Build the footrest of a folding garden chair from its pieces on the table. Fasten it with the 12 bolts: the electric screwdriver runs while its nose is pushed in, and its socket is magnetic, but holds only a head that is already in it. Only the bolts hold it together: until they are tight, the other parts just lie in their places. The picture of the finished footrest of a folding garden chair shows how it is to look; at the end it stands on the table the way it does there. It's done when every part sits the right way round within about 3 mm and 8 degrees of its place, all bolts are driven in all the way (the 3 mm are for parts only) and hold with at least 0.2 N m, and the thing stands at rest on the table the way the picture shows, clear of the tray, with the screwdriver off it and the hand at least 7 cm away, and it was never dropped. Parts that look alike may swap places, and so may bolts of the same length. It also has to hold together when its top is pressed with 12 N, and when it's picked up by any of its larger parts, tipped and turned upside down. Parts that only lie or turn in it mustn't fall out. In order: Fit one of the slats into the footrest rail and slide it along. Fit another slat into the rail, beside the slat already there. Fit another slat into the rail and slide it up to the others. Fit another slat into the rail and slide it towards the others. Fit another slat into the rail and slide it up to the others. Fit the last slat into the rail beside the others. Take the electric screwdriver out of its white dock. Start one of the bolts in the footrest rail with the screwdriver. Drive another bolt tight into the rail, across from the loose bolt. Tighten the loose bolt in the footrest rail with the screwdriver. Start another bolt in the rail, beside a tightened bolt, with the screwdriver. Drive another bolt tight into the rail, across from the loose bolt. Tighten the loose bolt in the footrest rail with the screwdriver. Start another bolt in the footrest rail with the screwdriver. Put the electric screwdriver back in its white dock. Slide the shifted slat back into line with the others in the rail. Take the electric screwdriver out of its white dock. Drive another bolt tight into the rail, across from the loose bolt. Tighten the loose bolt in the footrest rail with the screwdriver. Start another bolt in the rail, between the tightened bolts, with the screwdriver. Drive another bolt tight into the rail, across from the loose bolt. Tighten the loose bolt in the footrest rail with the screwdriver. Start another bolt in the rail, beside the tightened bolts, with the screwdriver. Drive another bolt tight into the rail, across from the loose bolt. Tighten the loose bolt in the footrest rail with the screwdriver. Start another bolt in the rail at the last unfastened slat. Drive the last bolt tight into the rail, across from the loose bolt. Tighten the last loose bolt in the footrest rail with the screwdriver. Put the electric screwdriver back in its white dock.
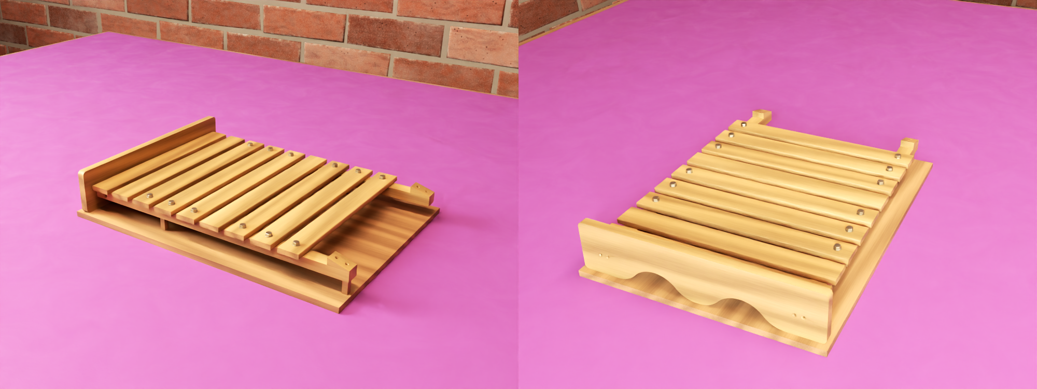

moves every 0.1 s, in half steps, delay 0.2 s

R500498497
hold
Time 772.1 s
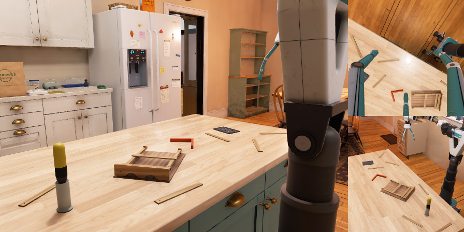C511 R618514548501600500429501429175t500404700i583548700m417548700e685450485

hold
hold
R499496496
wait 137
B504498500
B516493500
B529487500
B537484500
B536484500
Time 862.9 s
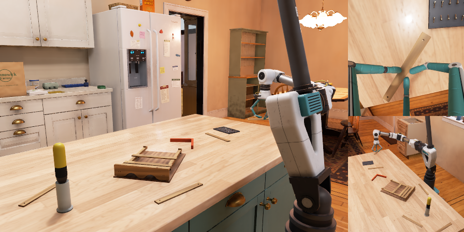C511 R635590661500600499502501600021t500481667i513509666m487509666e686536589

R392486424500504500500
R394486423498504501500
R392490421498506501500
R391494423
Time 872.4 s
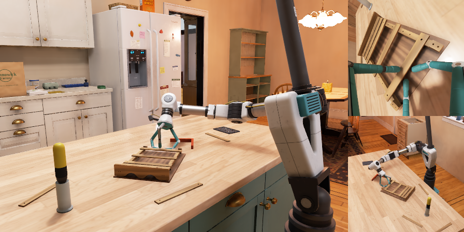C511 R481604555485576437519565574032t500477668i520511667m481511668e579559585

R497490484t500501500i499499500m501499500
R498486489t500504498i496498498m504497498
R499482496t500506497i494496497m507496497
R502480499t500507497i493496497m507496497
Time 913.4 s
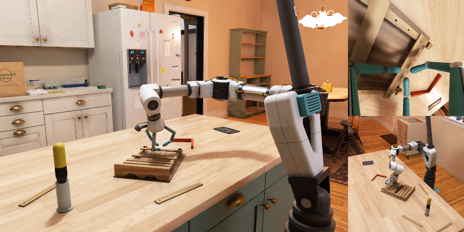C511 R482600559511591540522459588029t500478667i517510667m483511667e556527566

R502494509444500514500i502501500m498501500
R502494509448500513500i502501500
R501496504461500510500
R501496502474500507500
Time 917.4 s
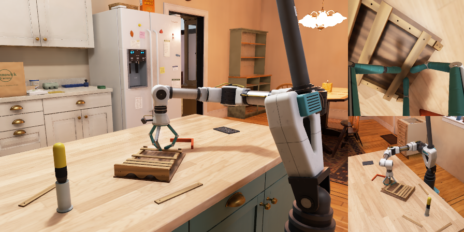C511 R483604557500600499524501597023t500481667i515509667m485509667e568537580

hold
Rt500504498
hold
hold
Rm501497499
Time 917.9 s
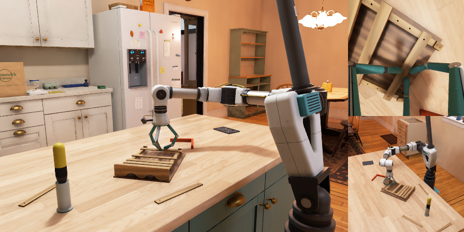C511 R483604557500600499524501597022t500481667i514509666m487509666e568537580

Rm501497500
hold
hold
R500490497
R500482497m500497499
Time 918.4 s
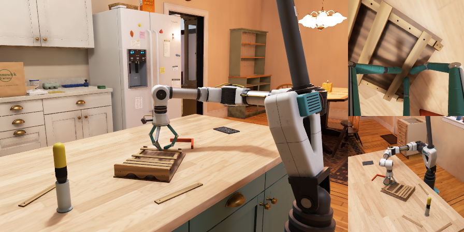C511 R483604557500600499524501597021t500482667i513509666m487509666e568537581

R496476490i500497499
R494478481t500504498i500497500
R489486457
R482494433
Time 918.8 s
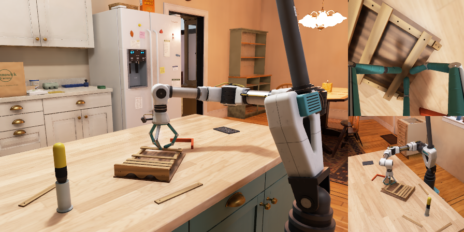C511 R482602556500600499524501597021t500482667i513509666m487509666e568536580

R476500415
R474500409t500505498
R474500406
R476500407
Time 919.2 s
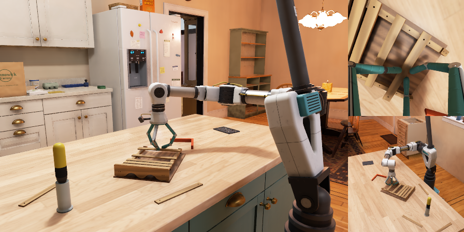C511 R479601546501600499524500597021t500482667i513509666m487509666e562535574

R481500416
R484502432500500503500
R489504454m499497500
R493508474i501497500
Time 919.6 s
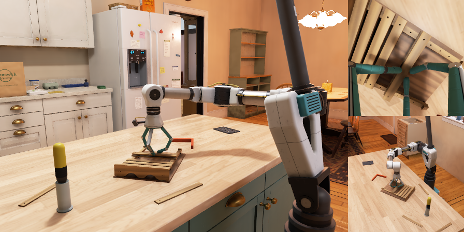C511 R476601533501600500524500597021t500482667i513509667m487509666e557535568

R498512489
R500514494
R500510497
hold
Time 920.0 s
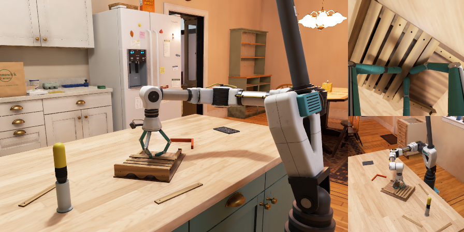C511 R474603527500600499525501597021t500482667i513509667m487509667e555536566

hold
Rt500504498i498498499m502498499
hold
hold
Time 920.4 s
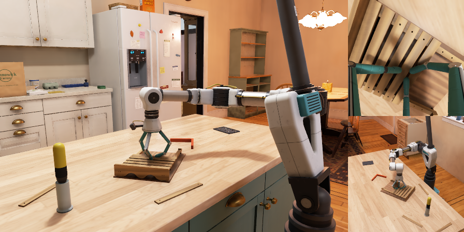C511 R474604527499600499524501597021t500481667i514509666m486509666e555537566

Rm501498500
Ri499498500
hold
hold
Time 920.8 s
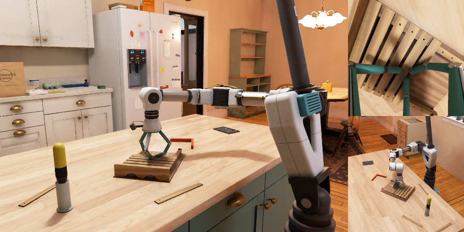C511 R474604527499600499524501597020t500481667i513509665m487509665e555537566

hold
hold
hold
hold
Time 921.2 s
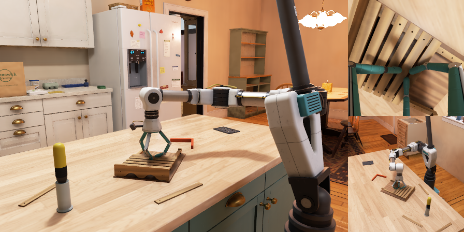C511 R474604527499600499524501597020t500482667i513509665m487509665e555537566

hold
hold
R500502497
R499502496499498498500
hold
Rt500504499
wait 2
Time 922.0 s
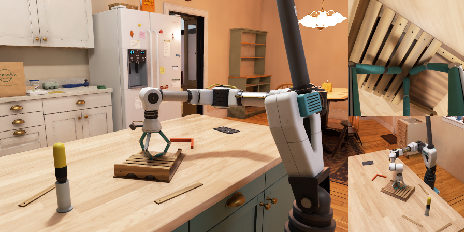C511 R474604527500600499524501597020t500482667i512509665m487509665e554537565

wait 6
Ri500498500
hold
hold
hold
hold
Rt500502499m501499500
Rt500501500i500499500
Rt500499500i501500500m499500500
hold
hold
R502500496
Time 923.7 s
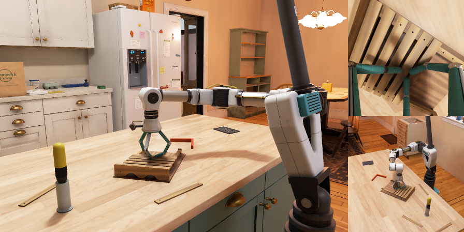C511 R474604527500600499524501597020t500482667i512509665m487509665e554537565

R502498496t500498501i502501501m498501501
R502494496t500498500i503502501
R502490496t500498500i504502501m496502501
R500482497
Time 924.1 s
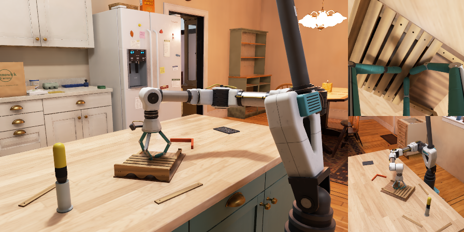C511 R474604527500600499524501597023t500480668i514510665m486510665e554537565

R500476497t500498500i504501501m496501501
R502474499
R503476497i502500501
R502482499i501500501
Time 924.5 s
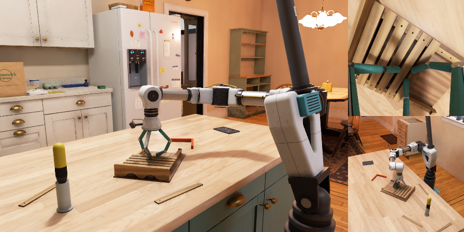C511 R474601527500600499524501597031t500478667i518511666m482511667e554535565

Rm499500501
R500496497
hold
hold
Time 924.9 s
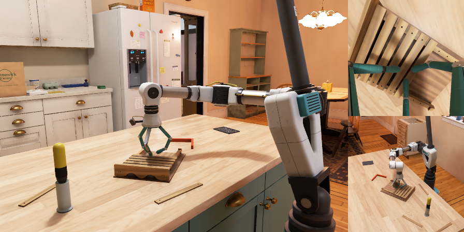C511 R474599527500600499524501597032t500477667i519511667m480511667e554534565

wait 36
R500496497
R500490497
R500482497
R500472497
R500466497
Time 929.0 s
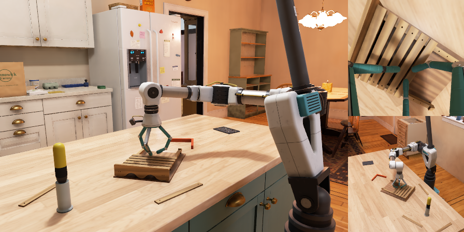C511 R474598527500600499524501597032t500477667i519511667m480511668e554534565

R500462497
R502462499
R500472500
hold
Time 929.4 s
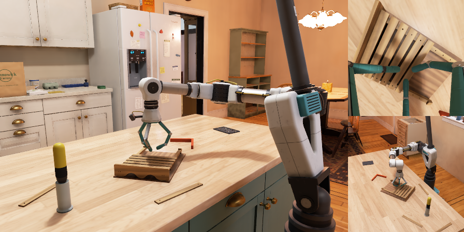C511 R474592527500600499524501597032t500477667i519511667m480511668e554530565

hold
R500496497
hold
hold
hold
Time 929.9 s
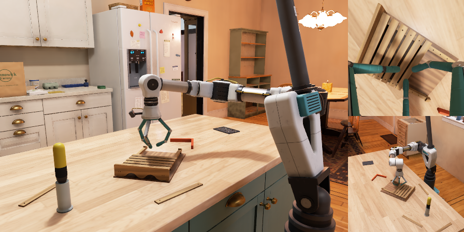C511 R474590527500600499524501597032t500477667i519511667m480511668e554529565

B500506500
B500517500
B500530500
B499542500
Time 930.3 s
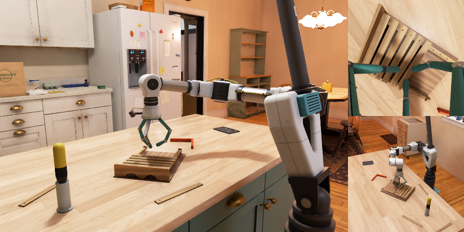C511 R474590527500600498524502597032t500477667i519511667m480511668e552529562

B499552500
B499559500
B500562500
B499562500
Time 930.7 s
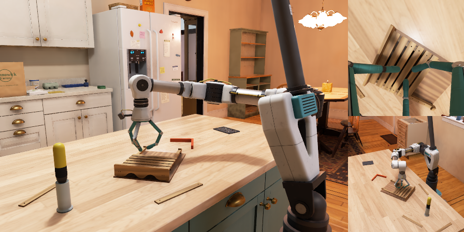C511 R459590511500600499523501597032t500477667i519511667m480511668e535529545

B499560500
B499558500
B500554500
B499547500
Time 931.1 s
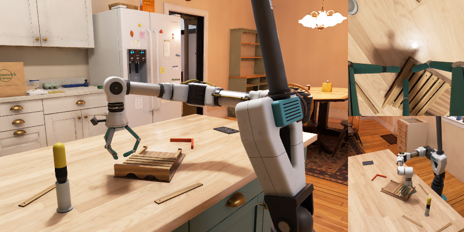C511 R443590494500600499524501597032t500477667i519511667m480511668e523529533

B499537500
B500524500
B500510500
hold
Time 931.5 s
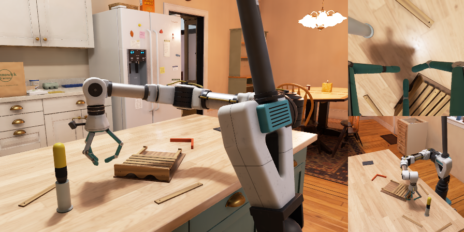C511 R428590479501600499524501597032t500477667i519511667m480511668e509529518

hold
hold
hold
hold
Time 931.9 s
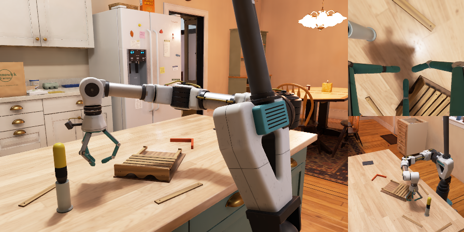C511 R429590480500600498524502597032t500477667i519511667m480511668e509529519

hold
R496500493503500500500
hold
hold
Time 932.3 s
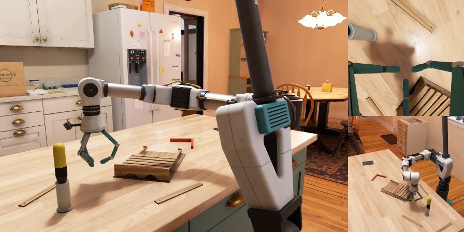C511 R425591476501600499523500597032t500477667i519511667m480511668e506529515

hold
hold
hold
R491500489 B500500500
